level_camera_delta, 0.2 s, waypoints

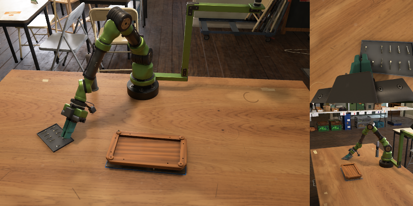R -361 788 789, -35 73 -59, -86 0 51, 6. Camera 830, 1 61 79, 100 -1 0

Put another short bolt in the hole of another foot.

R517494491508482495494
